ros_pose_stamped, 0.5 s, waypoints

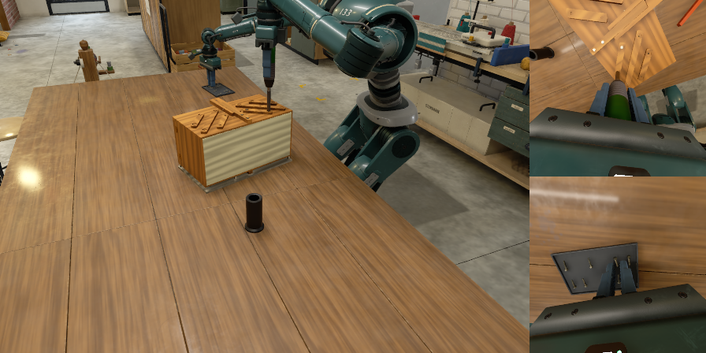R 558 -454 786, 1 0 -100, 53 -85 0, 11. L 381 258 1054, 1 0 -100, -34 -94 -1, 31. Base. Camera 505 1301 1373, -9 -84 -53, -99 11 0
right_pose: {position: {x: 0.5584, y: -0.4544, z: 0.7856}, orientation: {x: 0.961, y: 0.278, z: 0.003, w: 0.001}}
right_gripper: {position: 0.0106}
left_pose: {position: {x: 0.3806, y: 0.2584, z: 1.0542}, orientation: {x: -0.985, y: 0.171, z: -0.004, w: 0.003}}
left_gripper: {position: 0.0311}
base: {forward: 0.0000, left: 0.0000, turn_left: 0.000}

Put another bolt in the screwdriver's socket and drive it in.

right_pose: {position: {x: 0.5585, y: -0.4544, z: 0.7854}, orientation: {x: 0.961, y: 0.278, z: 0.002, w: 0.001}}
left_pose: {position: {x: 0.3809, y: 0.2585, z: 1.0479}, orientation: {x: -0.986, y: 0.169, z: 0.000, w: 0.002}}
left_gripper: {position: 0.0015}
base: {forward: -0.0001, left: -0.0001, turn_left: 0.000}
